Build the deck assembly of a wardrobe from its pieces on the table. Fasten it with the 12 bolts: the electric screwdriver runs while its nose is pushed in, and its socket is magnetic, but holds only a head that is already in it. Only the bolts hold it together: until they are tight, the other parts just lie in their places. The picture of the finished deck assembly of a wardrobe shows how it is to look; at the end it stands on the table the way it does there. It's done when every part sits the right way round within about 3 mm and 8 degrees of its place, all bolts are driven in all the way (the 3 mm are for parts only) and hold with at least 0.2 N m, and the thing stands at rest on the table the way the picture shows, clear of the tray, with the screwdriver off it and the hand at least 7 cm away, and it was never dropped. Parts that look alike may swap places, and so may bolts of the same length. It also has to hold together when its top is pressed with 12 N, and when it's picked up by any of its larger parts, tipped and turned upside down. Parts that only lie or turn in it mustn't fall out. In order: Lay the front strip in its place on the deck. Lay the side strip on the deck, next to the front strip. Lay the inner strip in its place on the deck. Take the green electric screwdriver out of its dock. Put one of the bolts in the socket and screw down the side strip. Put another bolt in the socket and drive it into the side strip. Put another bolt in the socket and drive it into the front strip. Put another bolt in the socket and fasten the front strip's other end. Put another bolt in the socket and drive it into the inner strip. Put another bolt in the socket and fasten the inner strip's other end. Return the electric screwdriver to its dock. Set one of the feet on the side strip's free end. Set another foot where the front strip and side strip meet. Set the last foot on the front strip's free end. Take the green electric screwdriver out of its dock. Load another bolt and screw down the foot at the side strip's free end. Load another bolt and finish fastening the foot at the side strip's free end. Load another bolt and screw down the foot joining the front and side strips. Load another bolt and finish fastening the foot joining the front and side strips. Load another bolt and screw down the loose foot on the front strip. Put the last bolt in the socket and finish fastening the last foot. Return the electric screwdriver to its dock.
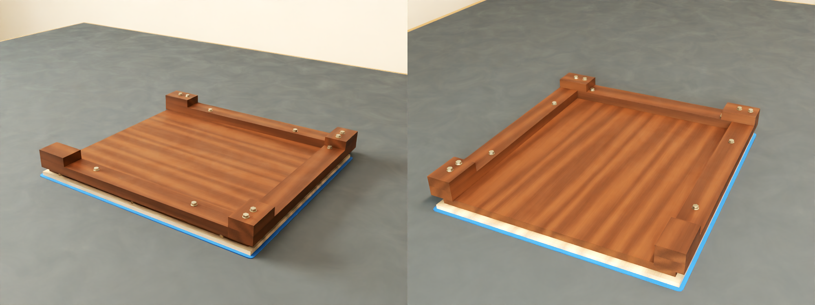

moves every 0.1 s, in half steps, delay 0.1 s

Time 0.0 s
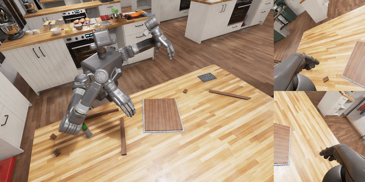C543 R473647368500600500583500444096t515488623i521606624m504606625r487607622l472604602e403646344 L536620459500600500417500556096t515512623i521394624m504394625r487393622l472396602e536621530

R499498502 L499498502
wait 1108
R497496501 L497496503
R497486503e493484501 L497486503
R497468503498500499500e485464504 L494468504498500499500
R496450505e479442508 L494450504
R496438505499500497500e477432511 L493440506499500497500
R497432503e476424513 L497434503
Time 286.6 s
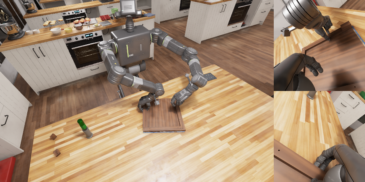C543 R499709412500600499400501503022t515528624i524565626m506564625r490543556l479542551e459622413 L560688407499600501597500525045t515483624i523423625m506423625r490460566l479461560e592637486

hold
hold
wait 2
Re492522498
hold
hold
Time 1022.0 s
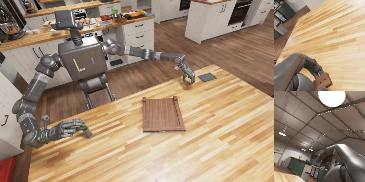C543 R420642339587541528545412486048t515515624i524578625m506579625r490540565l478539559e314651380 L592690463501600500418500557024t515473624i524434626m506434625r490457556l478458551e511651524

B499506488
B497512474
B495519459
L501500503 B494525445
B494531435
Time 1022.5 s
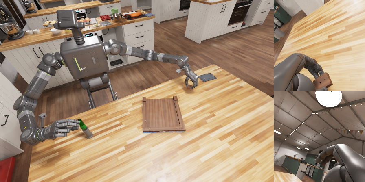C543 R412642340589540520544412482048t515515624i524578625m506579625r490540565l478539559e311651388 L594690449501600500423501564024t515473624i524434626m506434625r490457556l478458551e517651518

B494534429
B493535424
B493536422
B493535425
B494532432
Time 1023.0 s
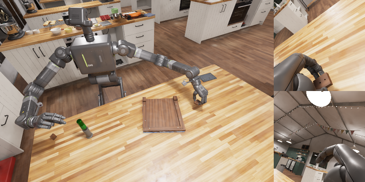C543 R391642348591541496538412471048t515515624i524578625m506579625r490540565l478539559e305651420 L595690406501600500442500582024t515473624i524434626m506434625r490457556l478458551e538651493

B495528439
B495522451
B496516465
L496496500498500499500 B498509480
L497494503
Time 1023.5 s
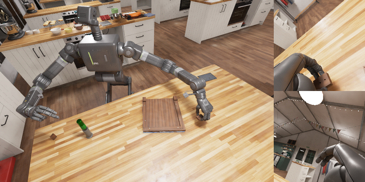C543 R378642357589541480532412465048t515515624i524578625m506579625r490540565l478539559e307651445 L589690377501600500458500591024t515473624i524434626m506434625r490457556l478458551e549650471

hold
L497496501
hold
hold
hold
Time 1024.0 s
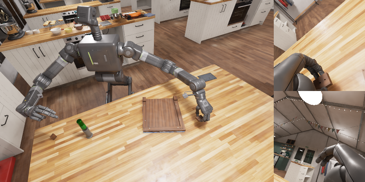C543 R377642357589540479532412464048t515515624i524578625m506579625r490540565l478539559e307651447 L589690376501600499459501591024t515473624i524434626m506434625r490457556l478458551e549651470

hold
L497496501
hold
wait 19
L497496501
L489496499500504500500
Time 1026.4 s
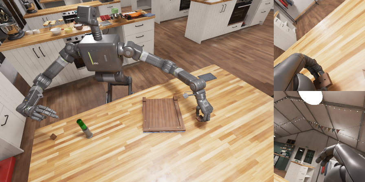C543 R377642357589541479532412464048t515515624i524578625m506579625r490540565l478539559e307651447 L589690376501600499458501591024t515473624i524434626m506434625r490457556l478458551e549651470

L477494498500510500500
L459490494500520500500
L441486489500528500500
L426484484500534500500
L419484480502536501500
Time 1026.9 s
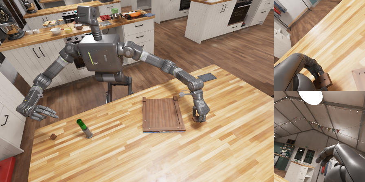C543 R377642357589541479532412464048t515515624i524578625m506579625r490540565l478539559e307651447 L580688375501600499472501596024t515473624i524434626m506434625r490457556l478458551e549651471

L421484481502536501500
L426484484500534500500
L441488489499528502500
L457490493499520502500
L478492496
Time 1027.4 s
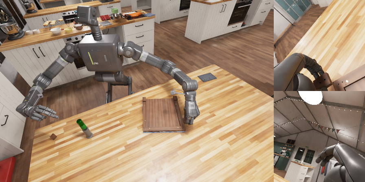C543 R377642357589541479532412464048t515515624i524578625m506579625r490540565l478539559e307651447 L564686371500600500498500600024t515473624i524434626m506434625r490457556l478458551e549651469

L489494499500504500500
hold
hold
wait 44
L499500502
L497514501
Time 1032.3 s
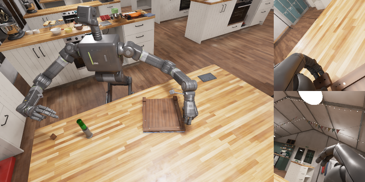C543 R377642357589541479532412464048t515515624i524578625m506579625r490540565l478539559e307651447 L562685370500600500501500600024t515473624i524434626m506434625r490457556l478458551e549651468

L496532500498500499500
L493554497
L493566497498502499500
L495564497
L496552500
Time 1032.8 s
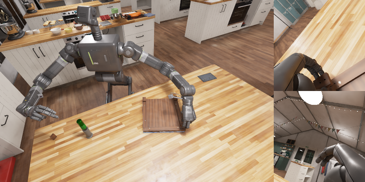C543 R377642357589541479532412464048t515515624i524578625m506579625r490540565l478539559e307651447 L561696370500600499502501600024t515473624i524434626m506434625r490457556l478458551e547655469

L497534501
L497524501
L499514502
L499508502
L499506502
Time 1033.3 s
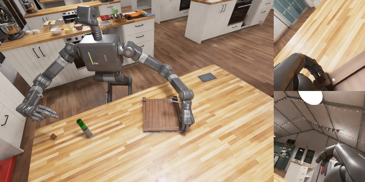C543 R377642357589541479532412464048t515515624i524578625m506579625r490540565l478539559e307651447 L561704369500600499502501600024t515473624i524434626m506434625r490457556l478458551e544659468

L499506502
L497504501
L497502501
hold
hold
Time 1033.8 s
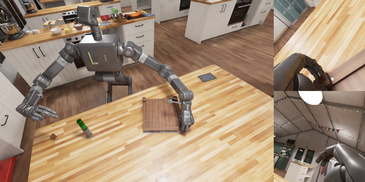C543 R377642357589541479532412464048t515515624i524578625m506579625r490540565l478539559e307651447 L561705369500600499502501600024t515472624i524434626m506434625r490457556l478458551e544660468

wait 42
L499498502
Lt501490498i499505499m500505499
L497496501t500498500i500501500m500501500
Lt500501500i500499500m500499500
Lt500501500i500499500m500498500
Lt500502500i500498500
Lt500502500i500497500m500498500
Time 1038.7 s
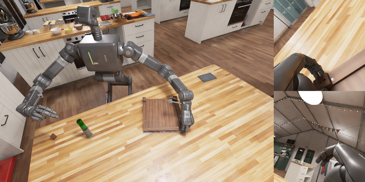C543 R377642357589541479532412464048t515515624i524578625m506579625r490540565l478539559e307651447 L561705369500600499502501600028t514474625i524432626m507432626r490457556l478458551e544660468

Lt500508500i500493500m500493500r500501502l500501501
L499498502i500493500r500501504l500501503
Lr500503505l501503504
Lt501502500r500501506l501501505
Lt501501500
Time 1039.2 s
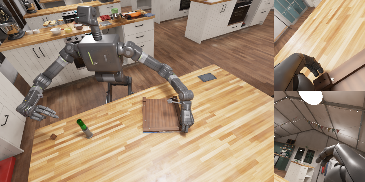C543 R377642357589541479532412464048t515515624i524578625m506579625r490540565l478539559e307651447 L561705369500600499502501600042t514482625i524424626m507425626r490460560l479461554e544660468

Lt501501500r500499503l500500503
Lr500500502
Lr500500502l500500502
L499488502l500500502
L499464502m500500499r500500501
L499436502
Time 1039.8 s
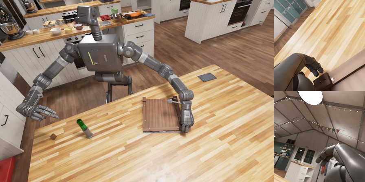C543 R377642357589541479532412464048t515515624i524578625m506579625r490540565l478539559e307651447 L561704369500600499502501600043t515482625i524424626m507424626r490459565l479461559e544660468

L499414502
L497412501
L497426501
L497450501
L497474501
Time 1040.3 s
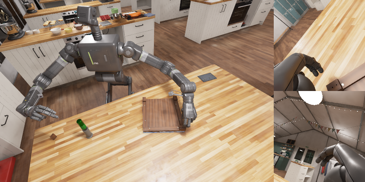C543 R377642357589541479532412464048t515515624i524578625m506579625r490540565l478539559e307651447 L561687370501600499502501600043t515482625i524424626m507424625r490460566l479461560e548653469

hold
hold
hold
hold
hold
hold
hold
hold
L499496502
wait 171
B502497497
B508489490
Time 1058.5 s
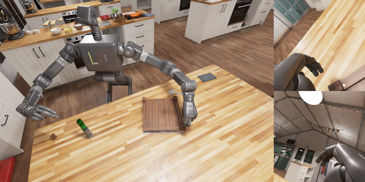C543 R377642357589541479532412464048t515515624i524578625m506579625r490540565l478539559e307651447 L561685370500600499502501600043t515482625i524424626m507424625r490460566l479461560e549652468

B517478479
B525466468
B531456460
B535451455
B537449453
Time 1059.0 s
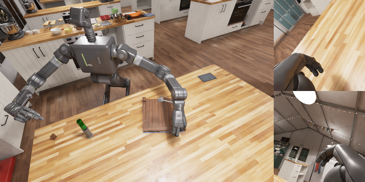C543 R352642354587541472529412462048t515515624i524578625m506579625r490540565l478539559e290651449 L537685351500600499510501599043t515482625i524424626m507424625r490460566l479461560e532652450

B535451454
B532455458
B526463465
B519474475
B511486486
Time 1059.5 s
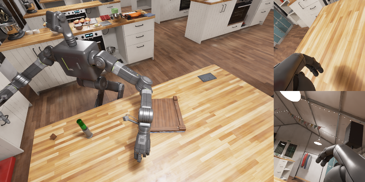C543 R304643352582540459522412458048t515515624i524578625m506579625r490540565l478539559e258651456 L487685320500600499525501597043t515482625i524424626m507424625r490460566l479461560e499652420

hold
hold
hold
hold
hold
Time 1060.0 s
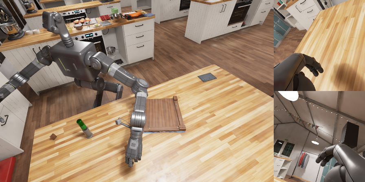C543 R299642353581541457522412458048t515515624i524578625m506579625r490540565l478539559e254651457 L480685317500600499528501596043t515482625i524424626m507424625r490460566l479461560e493652416

hold
hold
hold
hold
hold
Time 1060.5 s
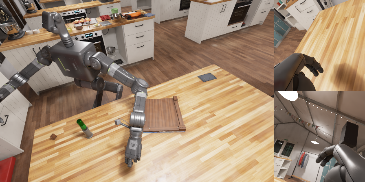C543 R298642353581541457521412457048t515515624i524578625m506579625r490540565l478539559e254651457 L479685317500600499528501596043t515482625i524424626m507424625r490460566l479461560e493652415

hold
hold
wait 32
R496498505 L496496500498500499500t500496500i500505500m500503501
R485500513 L487496499495504497500t500495500i500506500m500504501
R470502528 L476494495489506495500t500495500m500505500
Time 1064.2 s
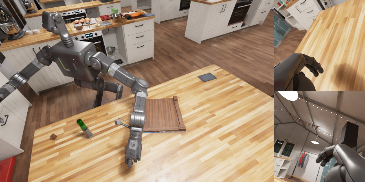C543 R298642353581541457521412457048t515515624i524578625m506579625r490540565l478539559e254651457 L479685316500600498528502596040t515481625i524426626m507426625r490460566l479461560e493652415

R448504546 L462492491480512491500t500495499i500503499m500502499
R431506563 L449488486473516487500t500499500i500500499m500501500
R419508571 L439488483467518485500
R417510574 L433488483465520484500i500499500m500501500
R419508571 L434490481465520484500
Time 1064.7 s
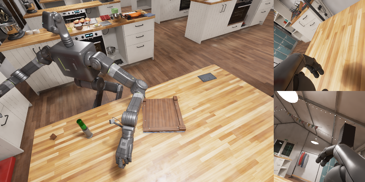C543 R284644365580541457521412457048t515515624i524578625m506579625r490540565l478539559e250649468 L469683312508597478539517590033t515477624i524429625m507429626r490460566l479461560e492656417

R431510563 L435490479465520484500
R447508548 L434492481465520484500
R468504531 L434490481465520484500
R484500517 L434492481465520484500
L436490477465520484500
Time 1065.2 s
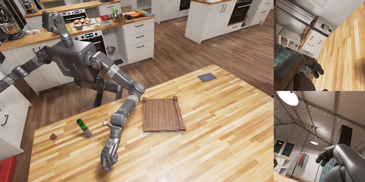C543 R271646377581540457521412457048t515515624i524578625m506579625r490540565l478539559e247647478 L454681307514586450557534575033t515477625i524429625m507430625r490460566l479461560e487663419

L436490477465520484500
L438490478467520485500
L438492478467520485500
L436492477465522484500
L438492482465522484500
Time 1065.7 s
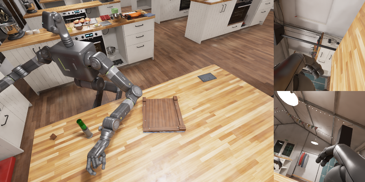C543 R271646378581540457521412457048t515515624i524578625m506579625r490540565l478539559e246646479 L438679300514567427573543553033t515477625i524429625m507430625r490460566l479461560e482668417

L443490489469524486500
L451490502473528487500
L460490510476532489500
L465494524479536488500
L471494531482536487500
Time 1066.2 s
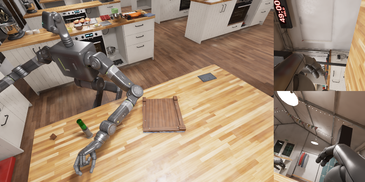C543 R271646378581540457521412457048t515515624i524578625m506579625r490540565l478539559e246646479 L425676299502546411586544525033t515477625i524429625m507430625r490460566l479461560e484664413

L472494533483538488500
L472496531485538489500
L474494532485538489500
L474494532483538488500
L472494531483538488500
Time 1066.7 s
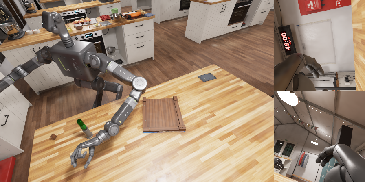C543 R271646378581540457521412457048t515515624i524578625m506579625r490540565l478539559e246646479 L417675306478534408593536491033t515477625i524429625m507430625r490460566l479461560e493641406

L471494531483538488500
L468494531483538488500
L468492531483538488500
L468492531484538486500
L469492530484538486500
